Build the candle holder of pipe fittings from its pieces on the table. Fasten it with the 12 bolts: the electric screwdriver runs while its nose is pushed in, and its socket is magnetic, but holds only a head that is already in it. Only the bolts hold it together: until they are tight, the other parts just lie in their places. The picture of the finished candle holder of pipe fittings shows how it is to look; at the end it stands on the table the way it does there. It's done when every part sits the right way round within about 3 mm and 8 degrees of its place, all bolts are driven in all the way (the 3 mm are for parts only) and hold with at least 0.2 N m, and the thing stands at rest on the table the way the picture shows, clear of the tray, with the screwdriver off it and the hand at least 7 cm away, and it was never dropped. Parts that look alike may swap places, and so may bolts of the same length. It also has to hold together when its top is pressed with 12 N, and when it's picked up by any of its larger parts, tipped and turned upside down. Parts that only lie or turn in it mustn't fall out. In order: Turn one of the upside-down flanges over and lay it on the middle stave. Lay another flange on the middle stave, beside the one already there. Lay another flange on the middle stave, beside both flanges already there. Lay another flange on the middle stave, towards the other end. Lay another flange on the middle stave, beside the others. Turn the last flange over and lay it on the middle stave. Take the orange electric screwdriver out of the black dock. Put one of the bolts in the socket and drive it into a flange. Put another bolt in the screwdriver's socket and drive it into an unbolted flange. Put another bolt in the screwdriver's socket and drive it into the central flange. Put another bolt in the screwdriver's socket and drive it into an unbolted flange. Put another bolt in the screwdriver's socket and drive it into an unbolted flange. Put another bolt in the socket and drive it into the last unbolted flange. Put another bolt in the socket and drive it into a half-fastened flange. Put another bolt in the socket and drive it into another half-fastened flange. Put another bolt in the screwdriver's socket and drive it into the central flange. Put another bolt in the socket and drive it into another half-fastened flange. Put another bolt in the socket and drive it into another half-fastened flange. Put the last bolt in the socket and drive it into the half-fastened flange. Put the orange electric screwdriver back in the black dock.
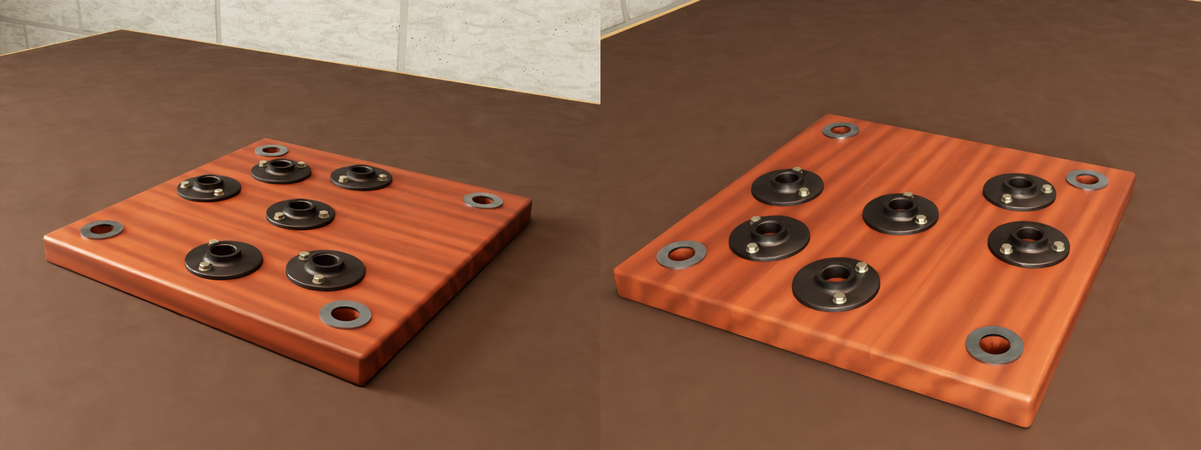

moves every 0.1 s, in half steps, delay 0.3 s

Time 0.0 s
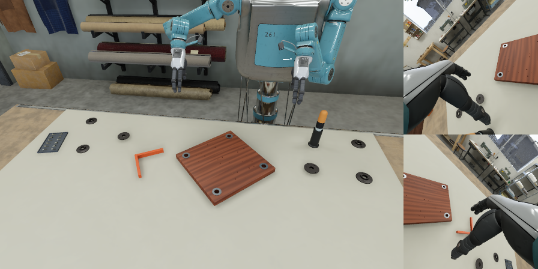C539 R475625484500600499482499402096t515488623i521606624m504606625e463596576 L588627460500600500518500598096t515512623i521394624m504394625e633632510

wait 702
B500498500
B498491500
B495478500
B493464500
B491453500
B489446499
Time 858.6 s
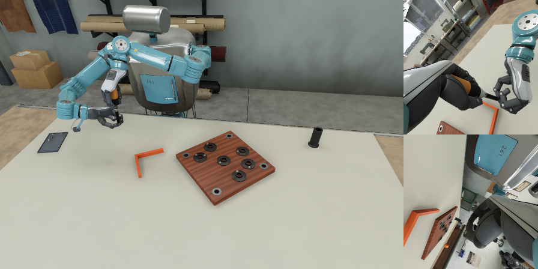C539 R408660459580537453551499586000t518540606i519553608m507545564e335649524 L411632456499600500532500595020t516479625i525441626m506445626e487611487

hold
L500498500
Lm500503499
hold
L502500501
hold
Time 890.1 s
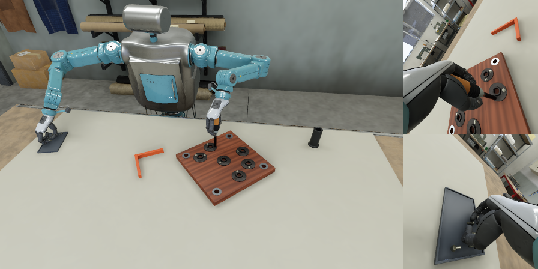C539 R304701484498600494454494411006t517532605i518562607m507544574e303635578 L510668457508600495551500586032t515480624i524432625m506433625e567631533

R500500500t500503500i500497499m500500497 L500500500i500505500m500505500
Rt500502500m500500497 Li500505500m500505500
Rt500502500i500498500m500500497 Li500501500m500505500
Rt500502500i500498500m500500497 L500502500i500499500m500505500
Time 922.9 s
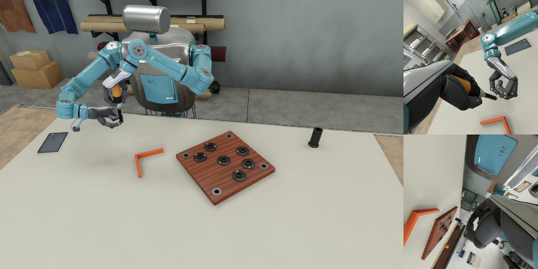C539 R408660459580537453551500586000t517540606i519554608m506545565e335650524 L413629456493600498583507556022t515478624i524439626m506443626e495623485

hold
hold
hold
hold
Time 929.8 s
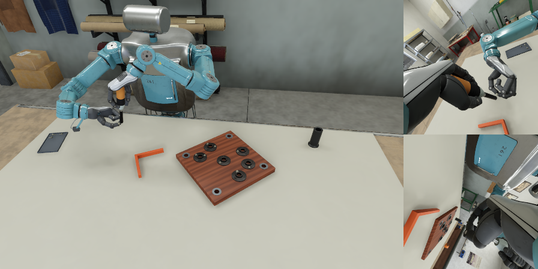C539 R408660459580537453551500586000t518540606i519554608m506545565e335650524 L416632456484599497582514555022t515477624i524439626m507443626e501629485

hold
hold
hold
hold
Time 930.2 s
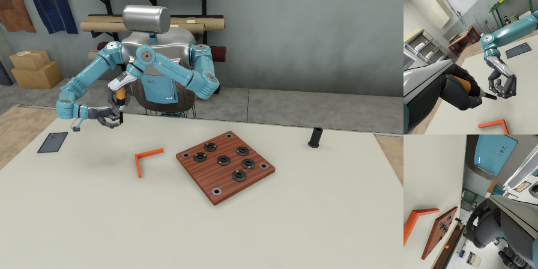C539 R408660459580537453551500586000t518540606i519554608m506545565e335650524 L416632456484599497582514555022t515477624i524439626m507443626e501629485

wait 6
L496498501
L491498501
L487498502
L485500502
L489500503
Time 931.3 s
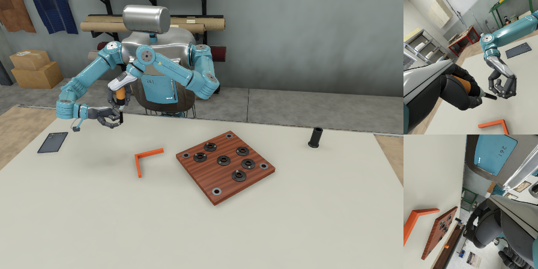C539 R408660459580537453551500586000t518540606i519554608m506545565e335650524 L415632456484599497582514555022t515477624i524439626m507443626e500629485

L495500503
hold
L500500500
hold
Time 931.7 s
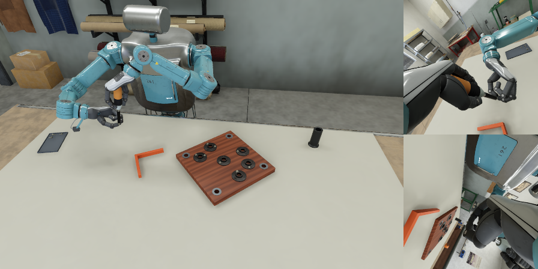C539 R408660459580537453551500586000t518540606i519554608m506545565e335650524 L413632457485599498582514555022t515477624i524439626m507443626e498629484

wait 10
L498500499
L498502499
L497502501499506502500
L499502502497512501500
L500500500496520501500
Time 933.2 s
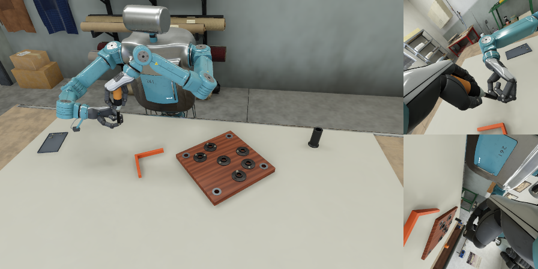C539 R408660459580537453551500586000t518540606i519554608m506545565e335650524 L412633457484599497582514555022t515477624i524439626m507443626e498629484

L500500500495524503500
L503500499495526503500
L504500499495528503500
L501500503495528503500
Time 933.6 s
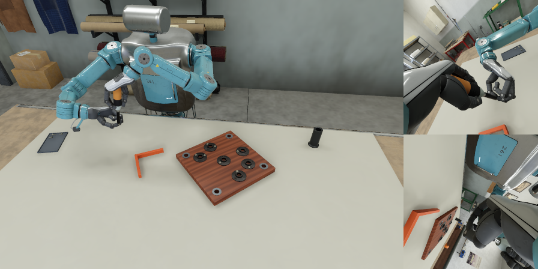C539 R408660459580537453551500586000t518540606i519554608m506545565e335650524 L412633457483599497588516545022t515477624i524439626m507443626e498630485

L499500502495528503500e502502501
L499498502495528503500
L499498502495526503500i499506498
L498498499495526503500
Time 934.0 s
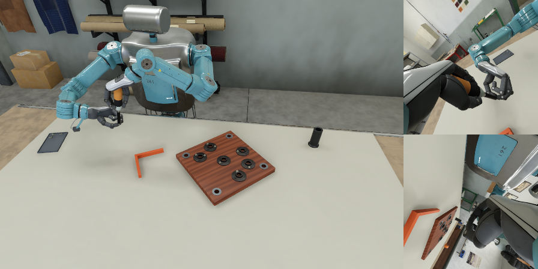C539 R408660459580537453551500586000t518540606i519554608m506545565e335650524 L412633457480598497595520526022t515477624i524439626m507443626e499632485

L498500499495526503500
L500500500495528503500
L502500501495528503500
L502500501495526503500
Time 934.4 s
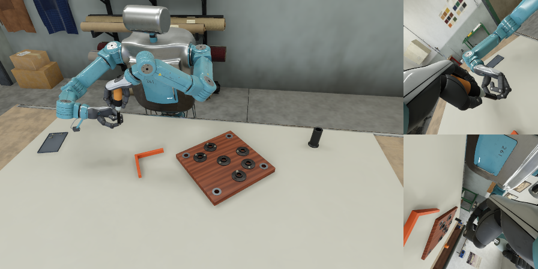C539 R408660459580537453551500586000t518540606i519554608m506545565e335650524 L412633457478597497597523505022t515477624i524439626m507443626e497632485

L501500503495526503500
L499498502495528503500
L497498501495528503500
L497500501495526503500
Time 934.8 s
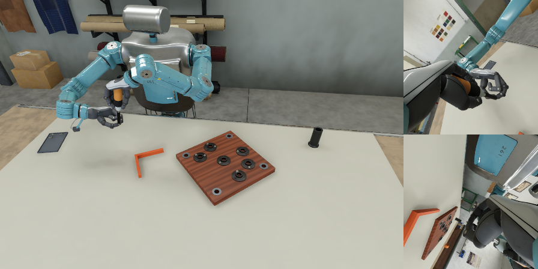C539 R408660459580537453551500586000t518540606i519554608m506545565e335650524 L412633457475597498596525485022t515477624i524439626m507443626e495632485

L500500500495526503500
L502500501495528503500
L502500501495526503500
L500500500496520501500
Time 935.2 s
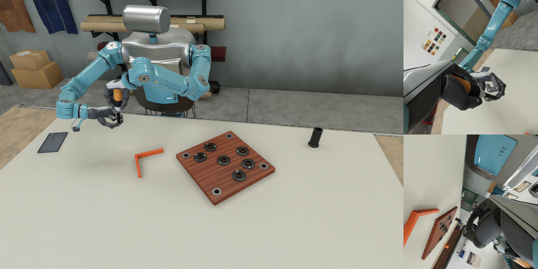C539 R408660459580537453551500586000t519540606i519554608m506545565e335650524 L412633457472596499590526465022t515477624i524439625m507443625e490631485

L499500502497514501500
L499500502498508499500
L500498500
L500492500
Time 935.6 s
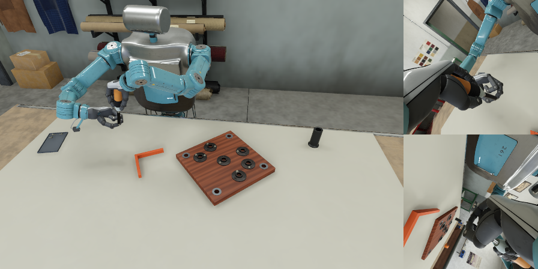C539 R408660459580537453551500586000t519540606i519554608m506545565e335650524 L412633457471596501582525449022t515477624i524439625m507443625e486628485

L503486499
L506480494
L508480488
L509486486
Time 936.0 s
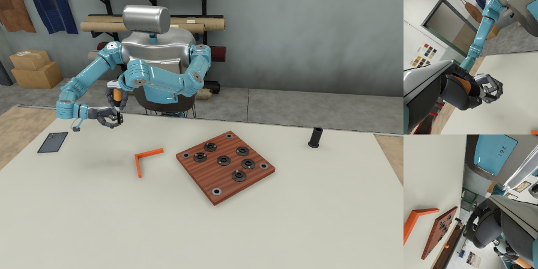C539 R408660459580537453551500586000t518540606i519554608m506545565e335650524 L412632457471596501581525447022t515477624i524439625m507443625e484626485

L507492485
hold
L501498498500500500500
hold
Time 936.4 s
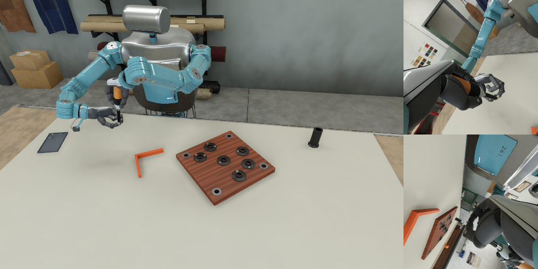C539 R408660459580537453551500586000t518540606i519554608m506545565e335650524 L413629454471596501581525447022t515477624i524439625m507443625e483622486

hold
hold
hold
hold
Lm499504498
hold
hold
hold
Lm500503499
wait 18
Li499506499
hold
hold
hold
Rt499502500 Li499506498
hold
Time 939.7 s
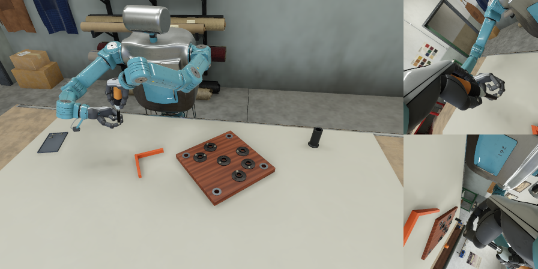C539 R408660459580537453551500586000t518540606i519554608m506545565e335650524 L414629453471596501581525447022t515477624i524439626m506443626e483621486

hold
hold
hold
hold
L499500502
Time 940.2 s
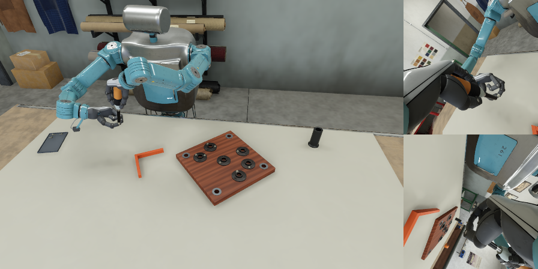C539 R408660459580537453551500586000t518540606i519554608m506545565e335650524 L414629453471596501581525447022t515477624i525439626m506443626e483621486

L499502504
L498506508
L495510511
Rt501502499 L495510511
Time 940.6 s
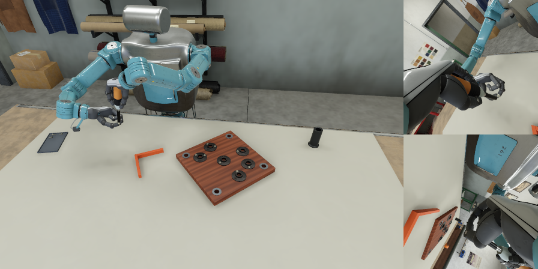C539 R408660459580537453551500586000t517540606i519554608m506545565e335650524 L414629454471596501581525447022t515477624i525439626m506443626e483621486

L495510509
L496506507
Rt500503499i500496498 L499502504
hold
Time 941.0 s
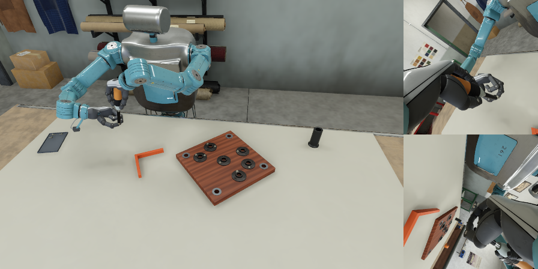C539 R408660459580537453551500586000t517540606i519554608m506545565e335650524 L413631456471596501581525447022t515477624i525439626m506443626e484625486

L500500500
hold
hold
hold
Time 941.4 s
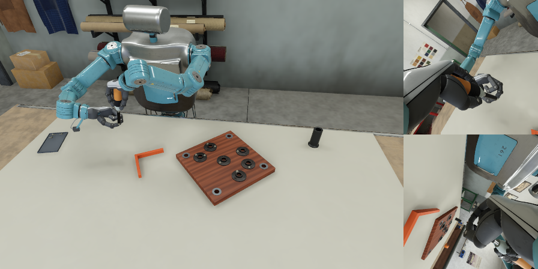C539 R408660459580537453551500586000t518540607i519554608m506545565e335650524 L412632456471596501581525447022t515477624i525439626m506443626e484626485

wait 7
L499500502
L499502502500498500500
L499502502503490499500
L498502499505482497500
L499502497507474498500e526512498
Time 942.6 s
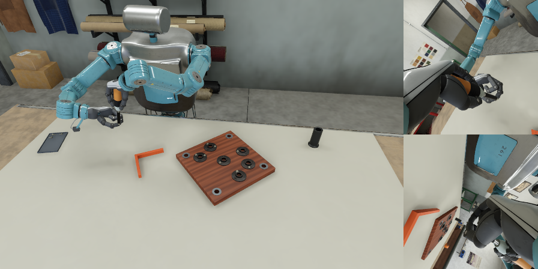C539 R408660459580537453551500586000t518540607i519554608m506545565e335650524 L412633457471596501581525447022t515477624i525439626m506443626e484626485

Rt500503498 L501500498507472498500
L502500501504482499500
L499500502500500500500
L499500502495518503500
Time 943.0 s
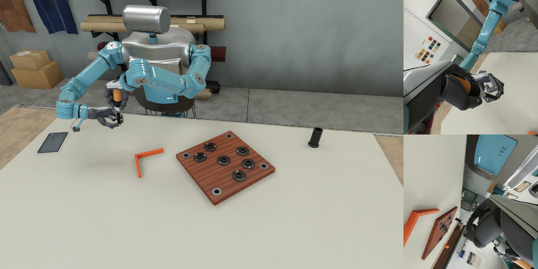C539 R408660459580537453551500586000t518540607i519554608m506545565e335650524 L412633456472596501587525458022t515477624i525439626m506443626e487628485

L499500504492532504500i498506498
L499500504492536504500
L499500502492536504500
L500500500491536503500
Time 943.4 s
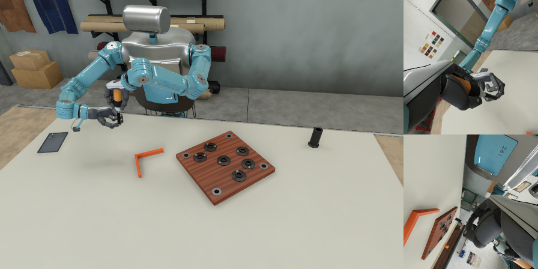C539 R408660459580537453551500586000t518540606i519554608m506545565e335650524 L412633456472596500588525460022t515477624i525439626m506443626e488629485

L501500503491532503500
hold
L502500501500500500500
L500500500505482497500
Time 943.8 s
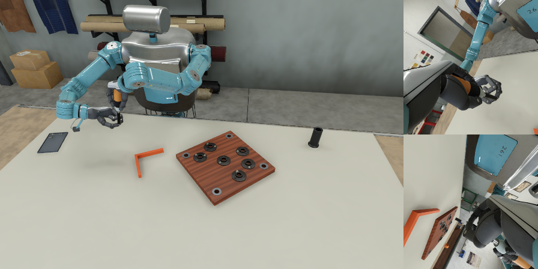C539 R408660459580537453551500586000t519540606i519554608m506545565e335650524 L412633457470595502573525436022t515477624i524439626m506443626e481624486

L498500499508472496500
L498500499507474498500
L498500499506482500500
L498500499503490499500
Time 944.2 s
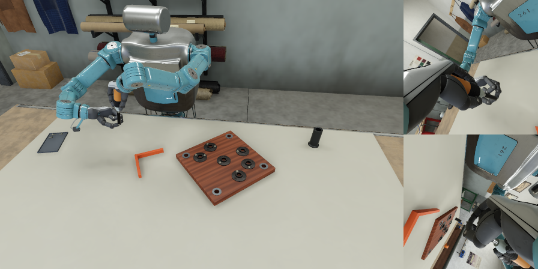C539 R408660459580537453551500586000t518540606i519554608m506545565e335650524 L412633457470595502572524435022t515477624i524439626m506443626e481623486

L500496500m500502499
L503490499
L506486495
L507482492t501489497
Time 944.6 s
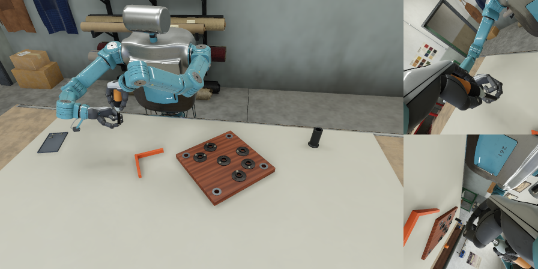C539 R408660459580537453551500586000t519540606i519554608m506545565e335650524 L412633457471596501581525447022t515477624i524439626m506443626e484627485

L508482488
L509488486
L506492487
hold
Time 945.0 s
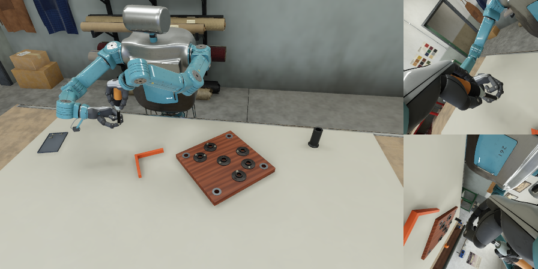C539 R408660459580537453551500586000t518540606i519554608m506545565e335650524 L413631456471596501581525447022t515477624i524439626m506443626e484624486

hold
hold
hold
hold
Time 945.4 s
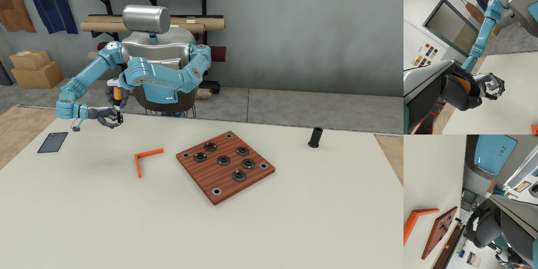C539 R408660459580537453551500586000t518540606i519554608m506545565e335650524 L414629453471596501581525447022t515477624i524439626m506443626e483621486

hold
Rt499503498
hold
hold
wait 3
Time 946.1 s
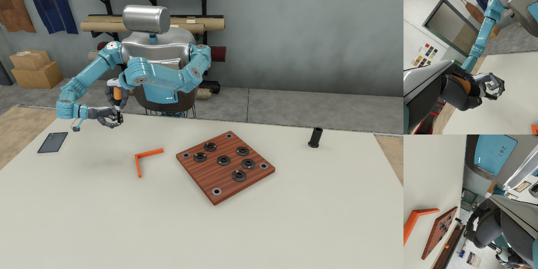C539 R408660459580537453551500586000t517540606i519554608m506545565e335650524 L414629453471596501581525447022t515477624i524439626m506443626e483621486

Lt500489498
hold
hold
hold
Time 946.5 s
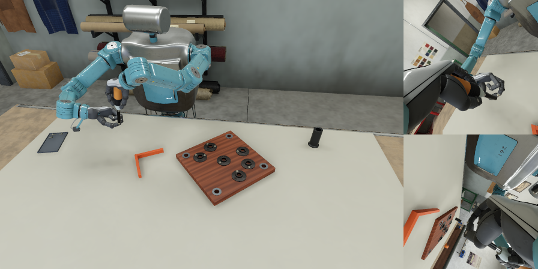C539 R408660459580537453551500586000t517540606i519554608m506545565e335650524 L414629453471596501581525447022t515477624i524439626m506443626e483621486

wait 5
Rt501503499
Lt501489498
hold
hold
hold
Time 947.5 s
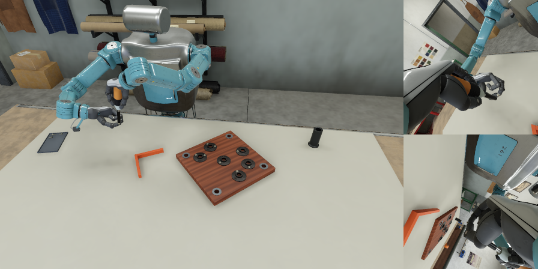C539 R408660459580537453551500586000t517540606i519554608m506545565e335650524 L414629453471596501581525447022t515477624i524439626m506443626e483621486

hold
Lm500503499
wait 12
L499500502
L498504506502496501500t502488498
L495508509503492499500
L494512513505490497500
L494510513503492499500
